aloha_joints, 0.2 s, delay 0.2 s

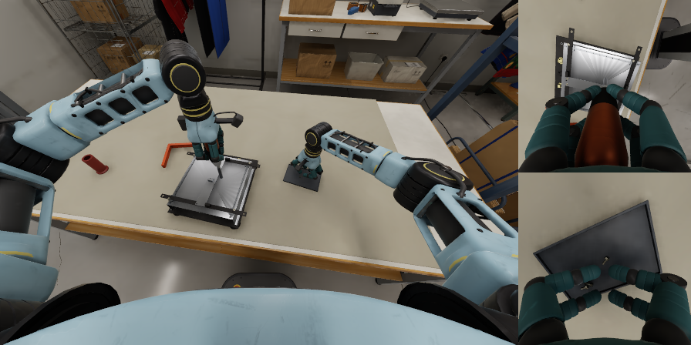R joints 63 30 -82 66 71 -76 -10, 550 -195 11, 0 0 -100, 69 73 0, 8, tips 19 -12 109, 19 12 109, -19 12 109, -19 -12 109. L joints 84 40 -72 109 90 -104 68, 437 124 267, 1 -2 -100, -100 0 -1, 6, tips 21 10 128, 19 -12 130, -19 -3 129, -19 7 130. Torso joints 697. Base. Head 0 55. Camera 127 0 626, 57 0 -82, 0 -100 0
[1.466, 0.698, -1.256, 1.908, 1.572, -1.807, 1.194, 0.05, 0.021, 0.010, 0.128, 0.019, -0.012, 0.130, -0.019, -0.003, 0.129, -0.019, 0.007, 0.130, 1.105, 0.519, -1.425, 1.144, 1.238, -1.322, -0.178, 0.07, 0.019, -0.012, 0.109, 0.019, 0.012, 0.109, -0.019, 0.012, 0.109, -0.019, -0.012, 0.109, 0.697, 0.000, 0.000, 0.000, -0.001, 0.961]

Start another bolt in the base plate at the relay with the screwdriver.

[1.468, 0.696, -1.255, 1.905, 1.574, -1.810, 1.193, 0.00, 0.019, -0.005, 0.120, 0.019, 0.016, 0.112, -0.019, 0.024, 0.109, -0.019, -0.024, 0.109, 1.075, 0.497, -1.434, 1.107, 1.206, -1.279, -0.140, 0.07, 0.019, -0.012, 0.110, 0.019, 0.012, 0.109, -0.019, 0.012, 0.109, -0.019, -0.012, 0.109, 0.697, 0.000, 0.000, 0.000, -0.001, 0.961]
